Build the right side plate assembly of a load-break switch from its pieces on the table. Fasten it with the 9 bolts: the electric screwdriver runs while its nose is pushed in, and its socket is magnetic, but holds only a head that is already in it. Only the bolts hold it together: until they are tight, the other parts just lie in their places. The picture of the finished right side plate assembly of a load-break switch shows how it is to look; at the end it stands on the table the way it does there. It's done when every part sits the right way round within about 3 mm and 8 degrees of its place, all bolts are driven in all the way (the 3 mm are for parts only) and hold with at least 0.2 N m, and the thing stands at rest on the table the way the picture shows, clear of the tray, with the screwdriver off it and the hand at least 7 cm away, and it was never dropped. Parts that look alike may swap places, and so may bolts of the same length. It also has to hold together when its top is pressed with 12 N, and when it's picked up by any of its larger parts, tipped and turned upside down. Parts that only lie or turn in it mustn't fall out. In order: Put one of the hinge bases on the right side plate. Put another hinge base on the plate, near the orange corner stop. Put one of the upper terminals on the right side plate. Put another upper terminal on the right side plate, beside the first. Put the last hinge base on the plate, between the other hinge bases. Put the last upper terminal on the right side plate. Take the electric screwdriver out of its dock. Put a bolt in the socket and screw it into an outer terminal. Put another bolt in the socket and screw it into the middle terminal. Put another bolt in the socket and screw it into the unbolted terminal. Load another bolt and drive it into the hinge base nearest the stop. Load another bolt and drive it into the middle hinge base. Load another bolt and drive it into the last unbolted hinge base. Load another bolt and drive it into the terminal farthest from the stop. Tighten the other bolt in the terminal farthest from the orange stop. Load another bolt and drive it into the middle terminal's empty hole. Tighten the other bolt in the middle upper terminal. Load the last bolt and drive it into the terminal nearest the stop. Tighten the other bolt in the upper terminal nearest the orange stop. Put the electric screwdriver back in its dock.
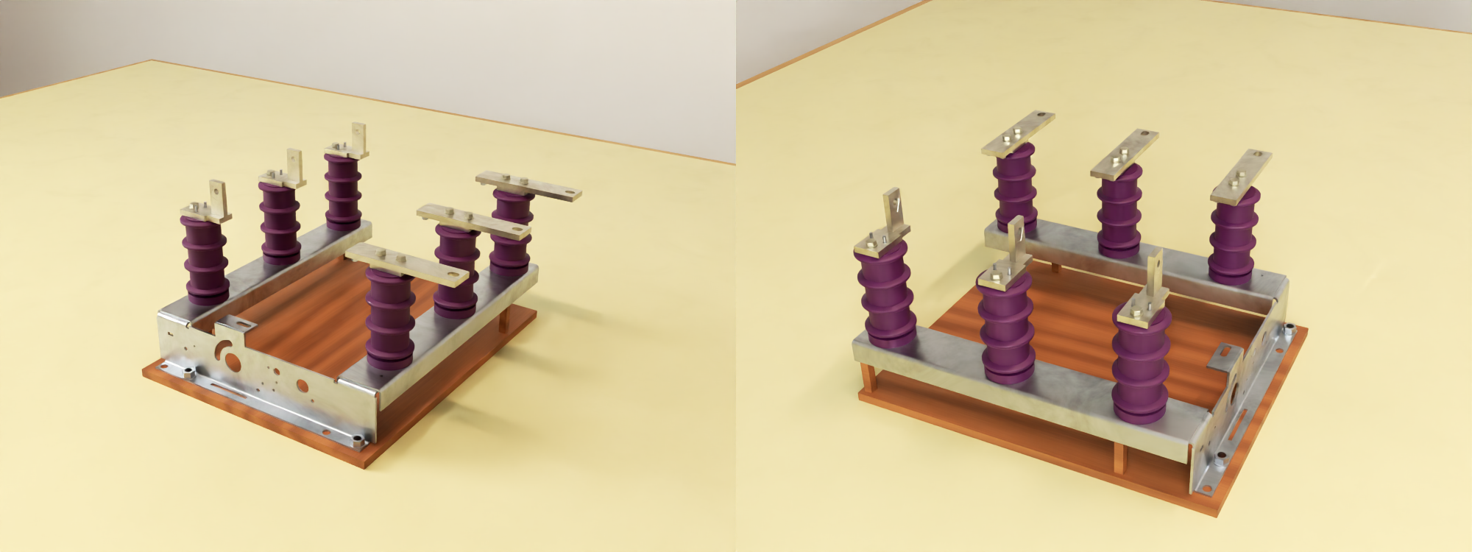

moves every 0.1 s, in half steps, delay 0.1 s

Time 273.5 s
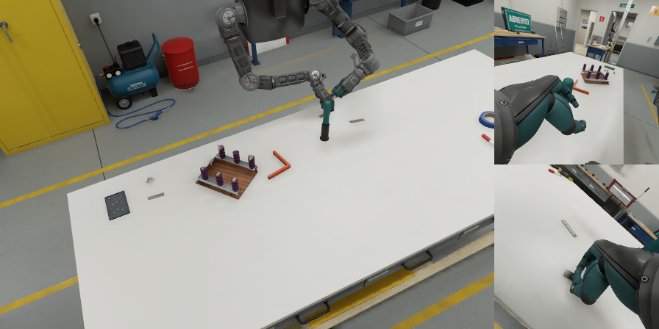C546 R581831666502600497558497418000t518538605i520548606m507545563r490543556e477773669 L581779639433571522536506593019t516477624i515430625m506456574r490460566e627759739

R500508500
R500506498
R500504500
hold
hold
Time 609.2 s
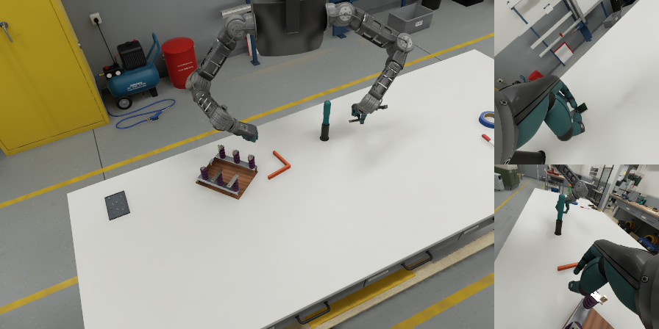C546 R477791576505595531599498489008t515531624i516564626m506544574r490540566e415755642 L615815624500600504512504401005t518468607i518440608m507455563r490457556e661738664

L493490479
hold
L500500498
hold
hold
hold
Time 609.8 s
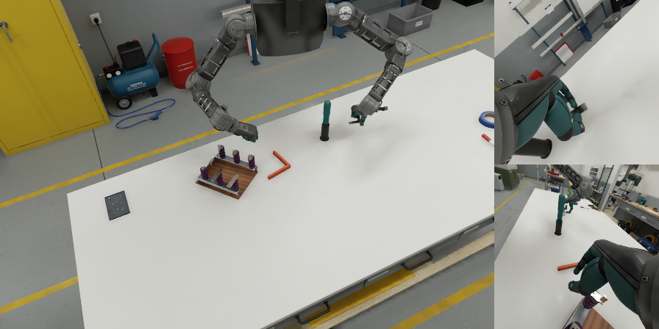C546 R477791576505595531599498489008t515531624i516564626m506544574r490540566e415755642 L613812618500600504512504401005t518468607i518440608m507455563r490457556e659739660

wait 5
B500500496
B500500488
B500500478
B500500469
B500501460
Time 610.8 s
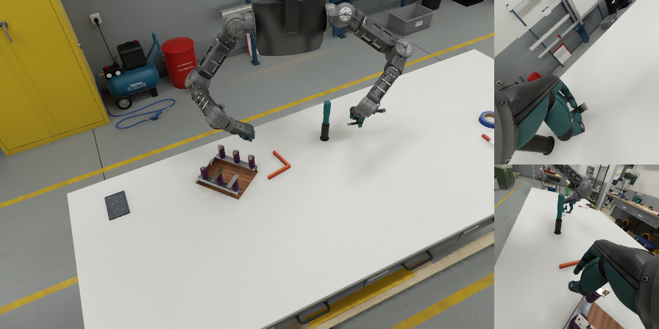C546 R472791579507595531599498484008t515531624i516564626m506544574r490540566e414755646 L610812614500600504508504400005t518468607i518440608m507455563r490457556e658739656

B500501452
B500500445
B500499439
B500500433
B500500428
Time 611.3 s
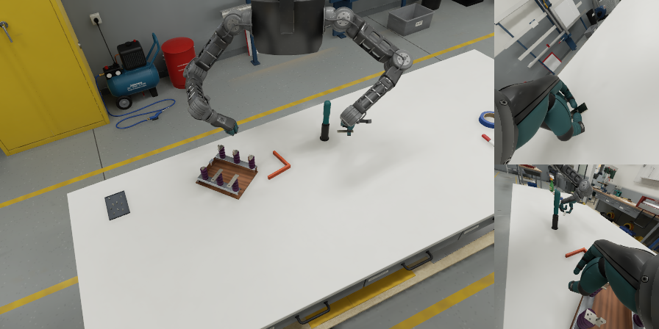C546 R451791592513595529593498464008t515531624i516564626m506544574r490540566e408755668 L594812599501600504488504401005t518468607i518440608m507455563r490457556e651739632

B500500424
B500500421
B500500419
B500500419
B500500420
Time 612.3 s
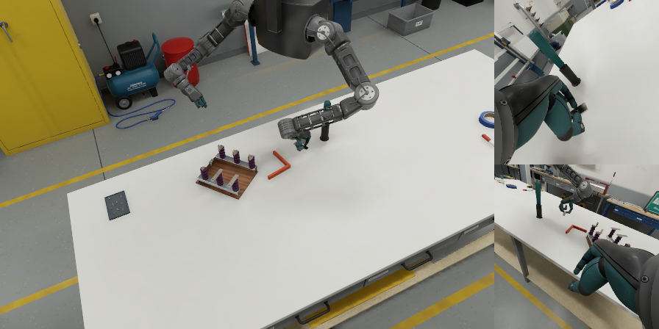C546 R414791651527595517558498419008t515531624i516564626m506544574r490540566e420755738 L536812577503600502435504424005t518468607i518440608m507455563r490457556e602739573

B500500446
B500500453
B500500462
B500500470
B500500479
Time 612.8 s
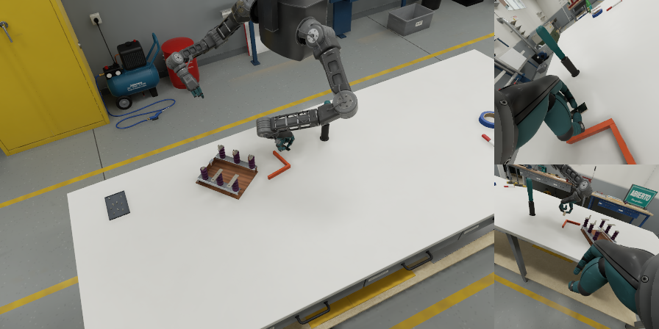C546 R410791672529595512542498409008t515531624i516564626m506544574r490540566e433755758 L517812578503600502422504437005t518468607i518440608m507455563r490457556e579739561

B500500489
hold
hold
hold
hold
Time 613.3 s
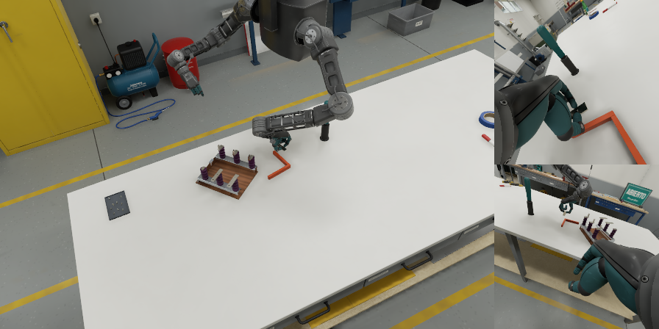C546 R409791675530595511540498408008t515531624i516564626m506544574r490540566e436755762 L514812578503600502420504440005t518468607i518440608m507455563r490457556e574739559

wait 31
L499498496500498500500
L493492487500494500500
L486486475500488500500
L476478461500480500500
L468470446500474500500
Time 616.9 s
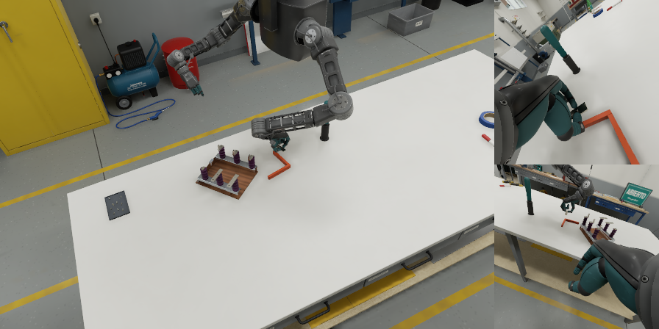C546 R409791675530595511540498408008t515531624i516564626m506544574r490540566e436755762 L512810574503600502425504434005t518468607i518440608m507455563r490457556e573739559

L461464435500468500500
L458462430498464500500
L456462429499462502500
L454464431499462502500
L453466435500464500500
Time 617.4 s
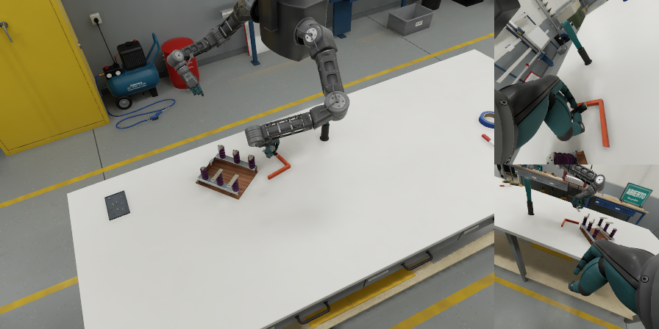C546 R409791675530595511540498408008t515531624i516564626m506544574r490540566e436755762 L501800556502600502450503414005t518468607i518440608m507455563r490457556e568737557

L452468440500464500500
L449470445498462500500
L448472449498462500500
L445474454499462502500
L442478459499462502500
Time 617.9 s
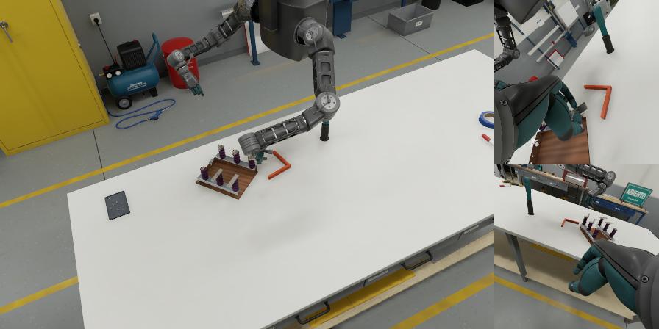C546 R409791675530595511540498408008t515531624i516564626m506544574r490540566e436755762 L487792541501600503483503402005t518468607i518440608m507455563r490457556e557736556

L442482465498464500500
L439488470498464500500
L437492476498462500500
L434496483499462502500
L431500488499462502500
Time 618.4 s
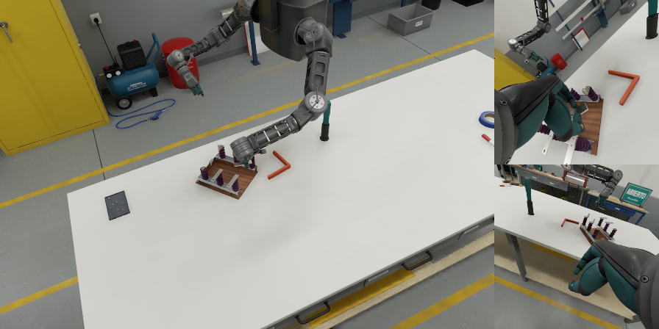C546 R409791675530595511540498408008t515531624i516564626m506544574r490540566e436755762 L470788532500600502519502402005t518468607i518440608m507455563r490457556e544735556

L430502492498462500500e460492506
L427502497498464500500
L424502502499464502500
L424504508500462502500
L423504513499462502500
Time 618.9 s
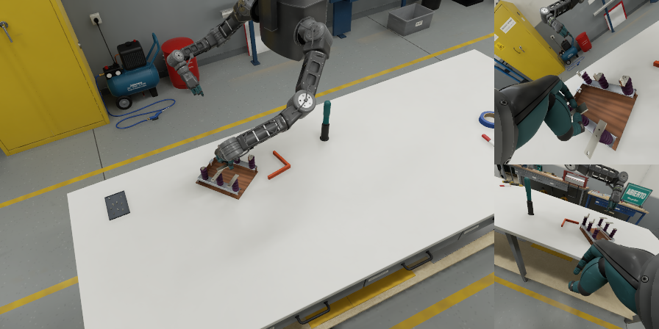C546 R409791675530595511540498408008t515531624i516564626m506544574r490540566e436755761 L450789532498600501551502414005t518468607i518441608m507455563r490457556e533734559

L420506518499462502500
L420508520499462502500
L419510524498464500500
L423514523498466500500
L433522521499470502500
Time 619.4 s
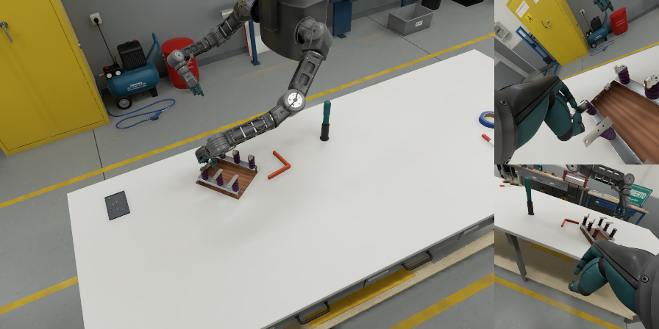C546 R409791675530595511540498408008t515531624i516564626m506544574r490540566e436755762 L428791537498600500578502437005t518468607i518440608m507455563r490457556e523735564

L447528517499476502500
L464532511498484500500
L479528505500490500500
L492522502
L500516500
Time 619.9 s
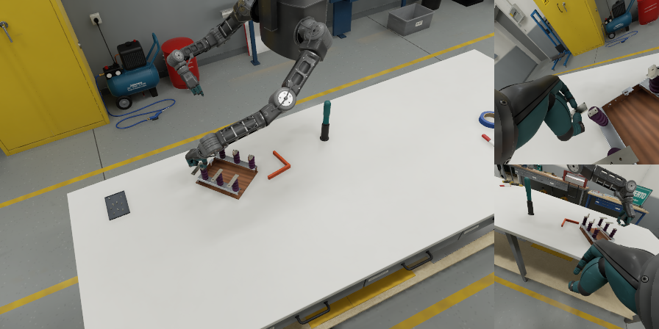C546 R409791675530595511540498408008t515531624i516564626m506544574r490540566e436755762 L417798540497600500587502452005t518468607i518441608m507455563r490457556e514736570

hold
L500502500
hold
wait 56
L500500502
L503502505
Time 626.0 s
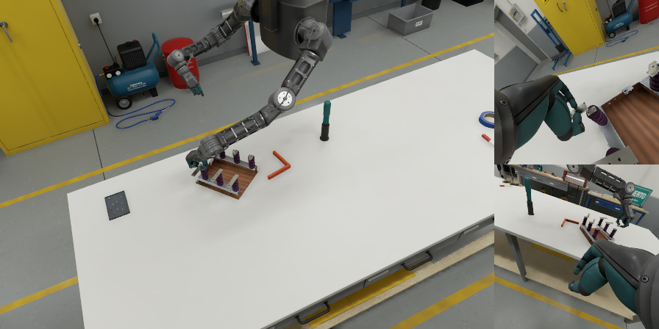C546 R409791675530595511540498408008t515531624i516564626m506544574r490540566e436755762 L418800540497600499587502452005t518468607i518441608m507455563r490457556e514736570

L507504511499498502500
L510506516497498503500
L512510522497500503500e538520488
L511512520499500502500
L510512516499500502500
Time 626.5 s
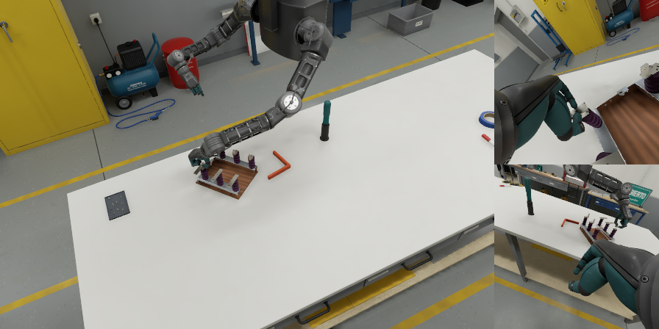C546 R409791675530595511540498408008t515531624i516564626m506544574r490540566e436755762 L420802544495600497588503452005t518468607i518440608m507455563r490457556e520741569

L507514511
L503510505
L500508502
hold
L500502500
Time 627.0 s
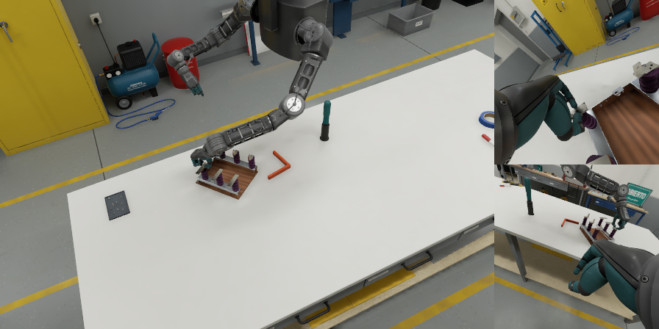C546 R409791675530595511540498408008t515531624i516564626m506544574r490540566e436755762 L421805546495600497588503452005t518468607i518440608m507455563r490457556e524743568

hold
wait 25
L498502500
L498504500
hold
L500502500
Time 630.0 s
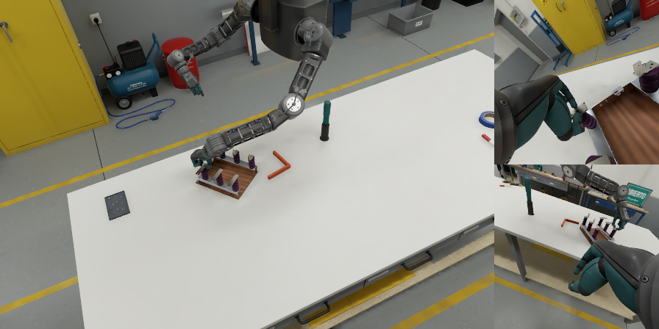C546 R409791675530595511540498408008t515531624i516564626m506544574r490540566e436755762 L421805546495600497588503452005t518468607i518441608m507455563r490457556e523743569

hold
L500502500
hold
L500502500
L500500500
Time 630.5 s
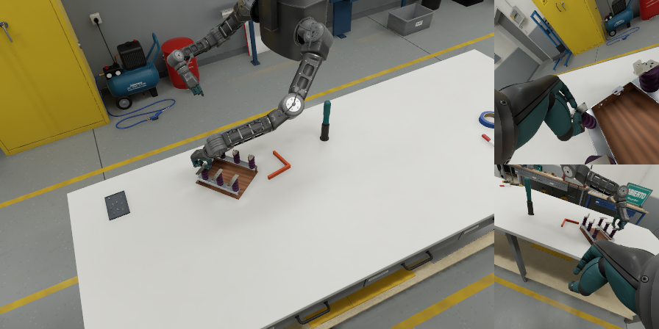C546 R409791675530595511540498408008t515531624i516564626m506544574r490540566e436755762 L421806546495600497588503452005t518468607i518440608m507455563r490457556e523743569

hold
hold
hold
Li501507497
hold
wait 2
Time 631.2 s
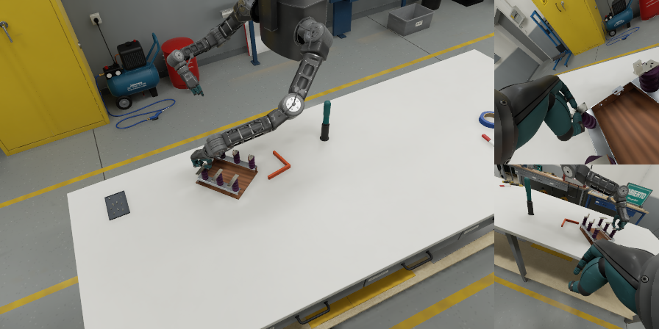C546 R409791675530595511540498408008t515531624i516564626m506544574r490540566e436755762 L421806546495600497588503452005t518468607i518440608m507455563r490457556e523743569

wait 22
L502500500500502500500
L502500500500504500500
hold
hold
hold
hold
hold
Li502507496
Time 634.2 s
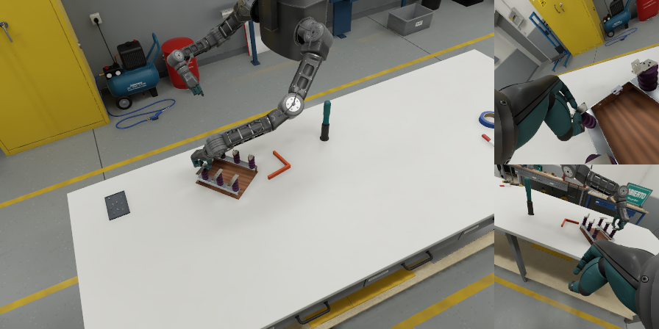C546 R409791675530595511540498408008t515531624i516564626m506544574r490540566e436755762 L421805546495600497587503450005t518468607i518441608m507455563r490457556e523743569

hold
hold
hold
Lt500497499i500504498
Lt500499500i500501500
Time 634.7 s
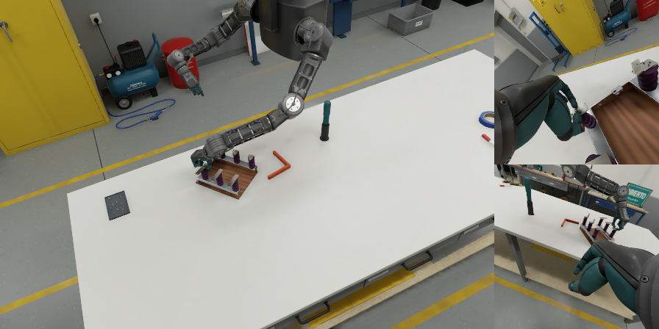C546 R409791675530595511540498408008t515531624i516564626m506544574r490540566e436755762 L421806546495600497587503451005t518468607i519441608m507455563r490457556e523743569

Lt500502500i500498500
Lt500504500i500496500
Lt500508501i499491500m500501502r500501502
Lt500505501m500501505r500501505
Lt500502499i499496499m500501506r500503506
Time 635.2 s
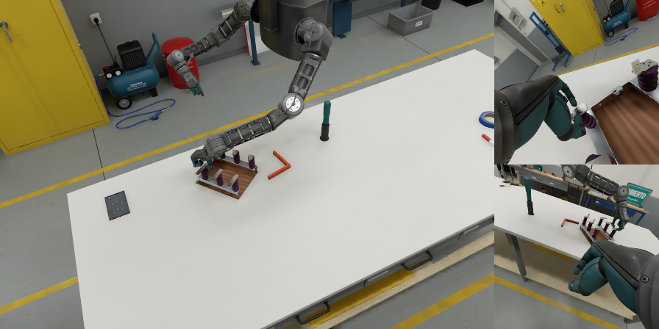C546 R409791675530595511540498408008t515531624i516564626m506544574r490540566e436755762 L421805546495600497587503450014t518473607i518434608m507455564r490458557e523743569

Li499499499m500500506r500502506
Lt499503499i499497499m500500506r500501505
Lm500500505r500500504
hold
hold
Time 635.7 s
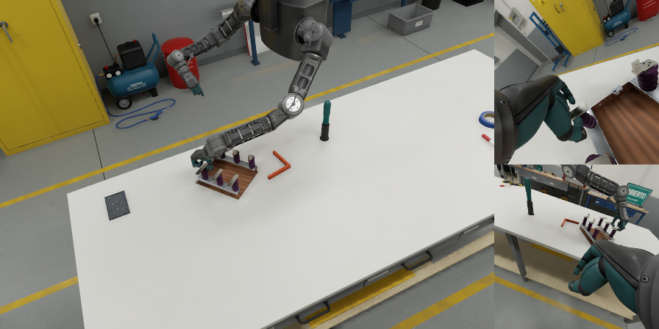C546 R409791675530595511540498408008t515531624i516564626m506544574r490540566e436755762 L421806546495600497587503451019t517477606i517429607m507456573r490460566e523743569

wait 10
L500496500
L500490498
L496482493
L493474487
L489468482
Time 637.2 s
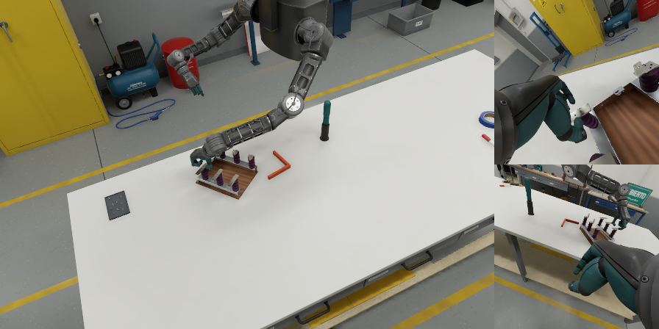C546 R409791675530595511540498408008t515531624i516564626m506544574r490540566e436755762 L420803545495600497587503451020t517477606i517429607m507456574r490460566e523742568

L486468477
L486474479
L490482486
L496492493
L499498496
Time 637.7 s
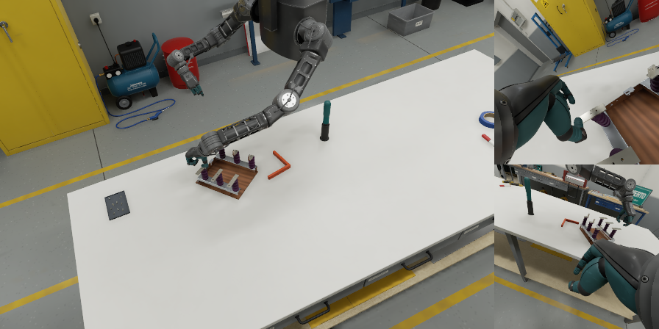C546 R409791675530595511540498408008t515531624i516564626m506544574r490540566e436755762 L417796540494600497587503450020t517477606i517429607m507456574r490460566e518737568

hold
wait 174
Li500499501
Lt501503505i499495507m499500506r500500502
Lt501512514i500484516m498495524r500501516
Lt501524517i501473516m498472544r498487542
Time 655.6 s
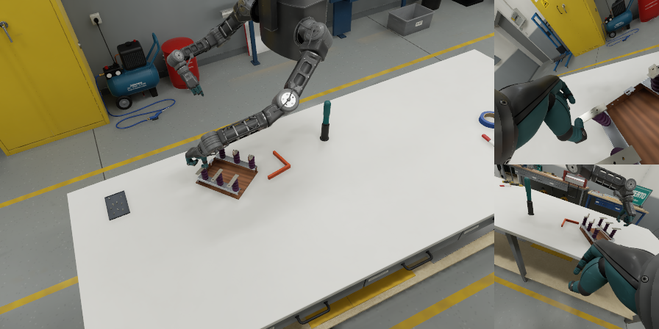C546 R409791675530595511540498408008t515531624i516564626m506544574r490540566e436755762 L417796540495600497587503451023t517479609i516425612m506457578r490460567e517737568

Lt498528511i504473508m499449544r497457553
Lt500523503i502490502m501449527r497441538
Lt498512499i502496499m499463507r500449513
Lm499482499r501472499
Lr500487498
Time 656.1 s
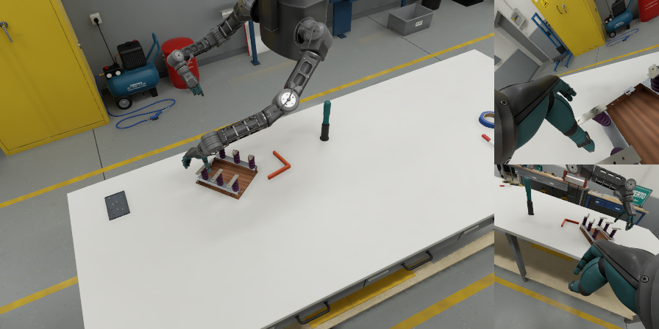C546 R409791675530595511540498408008t515531624i516564626m506544574r490540566e436755762 L417796540495600497587503451096t516512623i520396625m505400626r487402623e517737568

hold
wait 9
Lt500496501i500504501m500504500r500505500
L500494500r500504500
L500486502
L500474500
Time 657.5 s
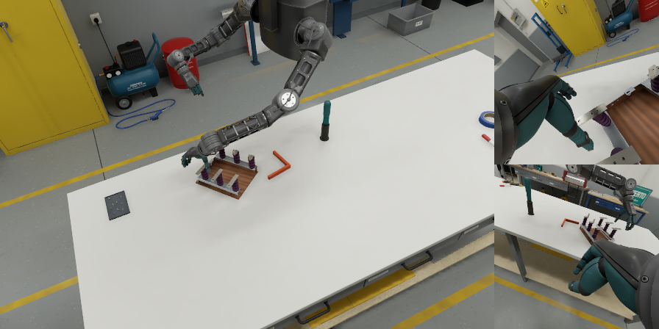C546 R409791675530595511540498408008t515531624i516564626m506544574r490540566e436755762 L417795540495600497587503451096t516509624i521398625m504398625r487397622e517737568

L500464500
L500458500
L500460498
L500468500
L500478500
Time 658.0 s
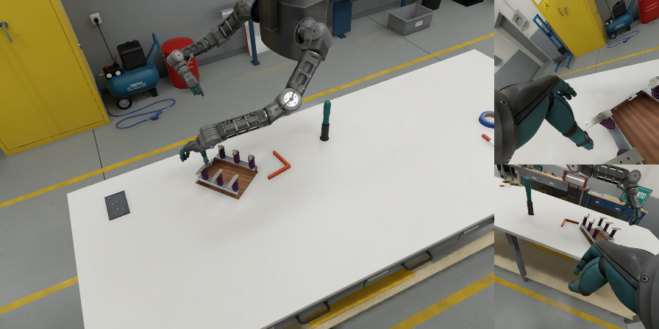C546 R409791675530595511540498408008t515531624i516564626m506544574r490540566e436755762 L417785540494600497587503451095t515508624i521398625m504398625r487397622e519735566

hold
L500498500
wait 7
B500499501
B499495507
B497488517
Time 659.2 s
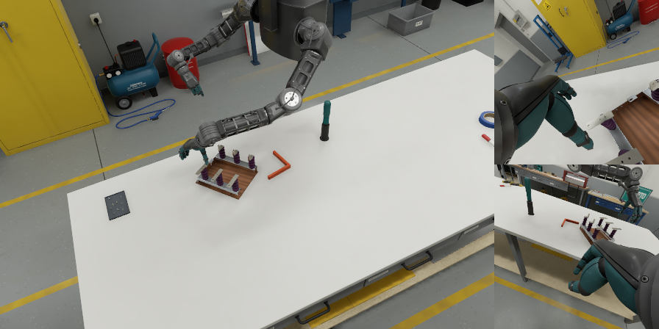C546 R409791675530595511540498408008t515531624i516564626m506544574r490540566e435755762 L418783540495600497587503451095t515508624i521398625m504398625r487397622e520734565

B495480529
B494472540
B491465549
B488459557
B485454564
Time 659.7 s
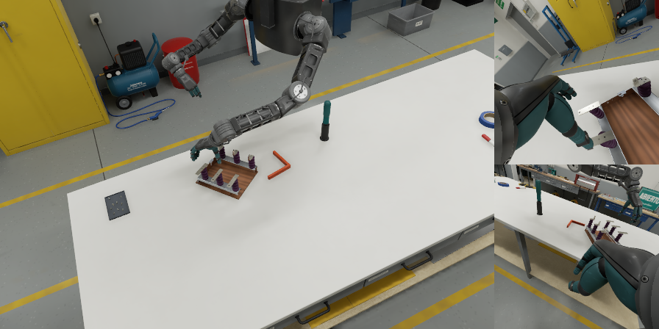C546 R406791672528595515552498415008t515531624i516564626m506544574r490540566e422755761 L433783539495600496593503463095t515508624i521398625m504398625r487397622e529734576

Lr500501500 B480451570
B476449575
B473448578
B469448579
B466450578
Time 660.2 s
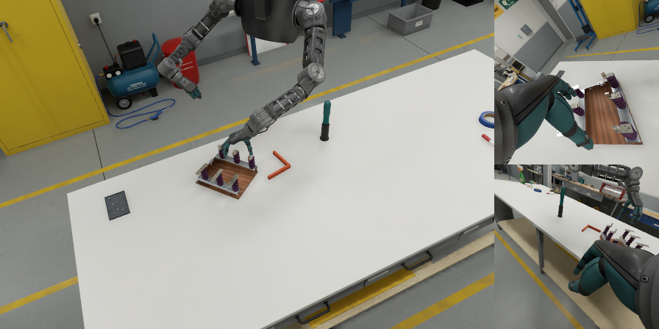C546 R405791668523595523574498433008t515531624i516564626m506544574r490540566e396755758 L468783548496600495600503491095t515508624i521398625m504398625r487398622e549734609

B465454576
B464459572
B464465567
B467470561
B471475553
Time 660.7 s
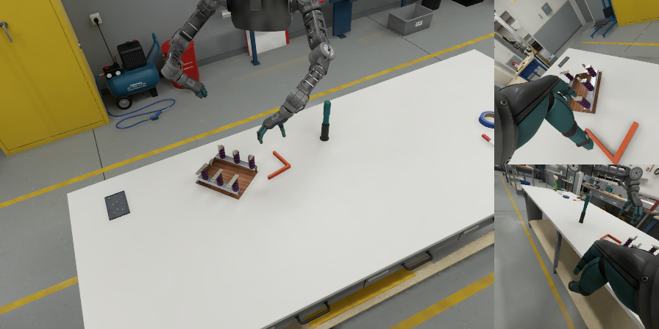C546 R412791669516595528589498455008t515531624i516564626m506544574r490540566e378755753 L506784571498600494598503518095t515508624i521398625m504398625r487398622e567734652

B475481544
B480486534
B486491523
B492496512
hold
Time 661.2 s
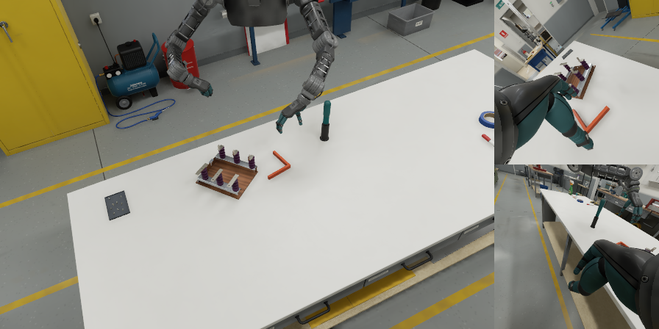C546 R418791672512595530595498468008t515531624i516564626m506544574r490540566e372755748 L524784587499600494595503531095t515508624i521398625m504398625r487398622e574734678

hold
hold
hold
hold
hold
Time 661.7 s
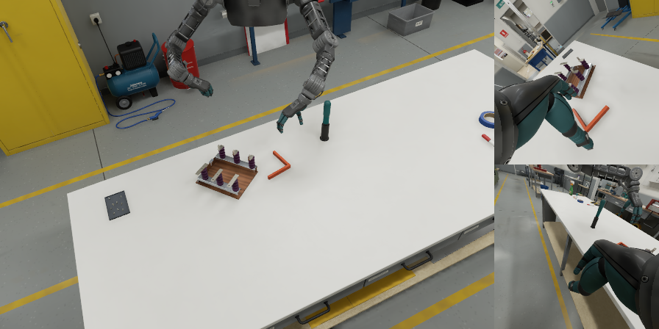C546 R419791671512595529595498468008t515531624i516564626m506544574r490540566e372755748 L524783586499600494595503531095t515508624i521398625m504398625r487398622e575734679

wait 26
Lt500504499i500496499m500496500r500495500
L503500505495500497500
L509500510492498494500
L515502519485496491500
L519502526479496489500
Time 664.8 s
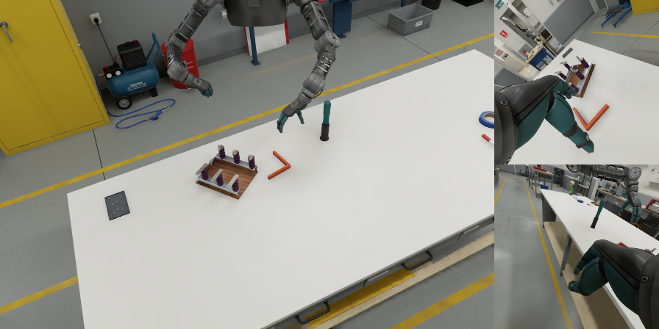C546 R419791671512595529595498468008t515531624i516564626m506544574r490540566e372755748 L525783587501600491595502532096t515512623i521395624m504394625r487393622e577735681

L524504537474494486500
L527504541471492482500
L529506542470492480500
L527506543469494481500
L527506543469494481500
